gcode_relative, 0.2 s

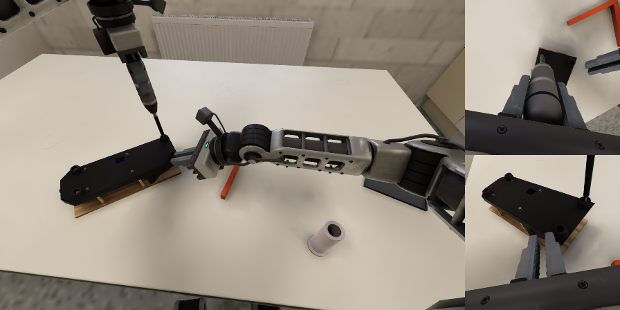R 439 92 98, 30 82 -48, 94 -34 1, 9. L 548 150 241, 1 -2 -100, -91 -42 0, 35. Base. Head -6 50. Camera 117 -8 483, 64 -7 -77, -10 -99 0

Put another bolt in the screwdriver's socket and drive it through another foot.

T1 G91 G1 X0.0 Y0.0 Z0.0 A0.0 B0.0 C0.0 S9.7
T2 G91 G1 X0.4 Y0.1 Z3.0 A0.0 B0.0 C0.0 S25.1
